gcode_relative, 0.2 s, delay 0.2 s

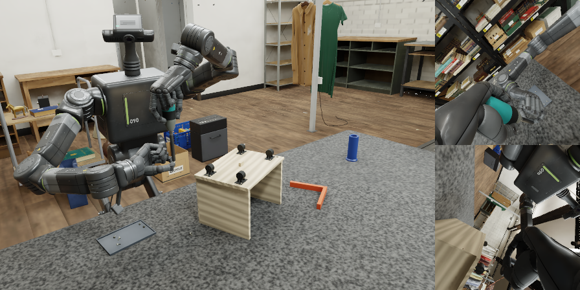R 524 -88 213, 39 92 -6, -91 40 10, 0, tips 19 40 107, 19 52 108, 6 45 63, -11 43 56, -22 42 51. L 524 -101 353, 2 1 -100, 3 100 1, 29, tips 15 -20 124, 24 -64 126, 7 -64 125, -10 -43 56, -22 -42 51. Base. Camera 1336 -492 600, -77 53 -35, 57 82 -4

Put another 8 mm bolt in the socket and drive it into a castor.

T1 G91 G1 X0.0 Y0.0 Z0.0 A0.0 B0.0 C0.0 S0.2
T2 G91 G1 X1.4 Y0.1 Z0.1 A0.1 B0.1 C6.7 S14.2
